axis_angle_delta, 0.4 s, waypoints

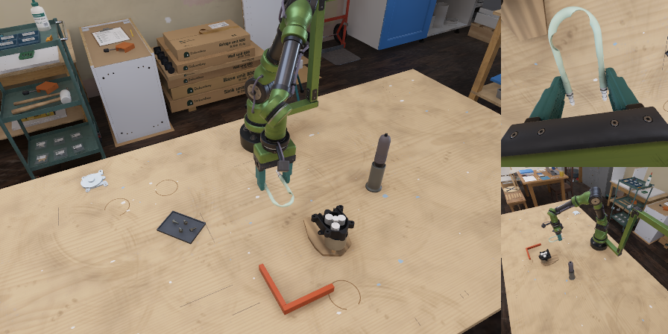R 333 -135 131, -6 0 -100, -8 -100 1, 61. Camera 960 -464 783, -70 30 -65, 42 90 -4

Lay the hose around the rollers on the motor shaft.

position: 7.0 6.0 0.2; rotation: 0.11 0.89 0.43 3.2; gripper: 5.2
